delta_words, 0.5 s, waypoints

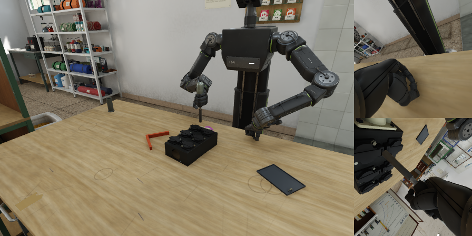R 57 362 925, -77 14 -62, 64 20 -74, 0, tips 30 54 86, 17 30 58, 5 26 62, -7 23 59, -18 23 58. L 374 572 932, 7 100 1, 17 0 -99, 0, tips 15 -34 90, 16 -46 91, 5 -37 54, -8 -35 48, -18 -35 44. Base. Camera 577, -2 42 91, 100 5 0

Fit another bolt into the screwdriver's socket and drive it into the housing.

R right 0 tipaway 0t499502499i500507487m500513487r498514486l499511479 L left 14 up 19 near 3t500499500i500503499m500500502r500500502l501501501 B500500500
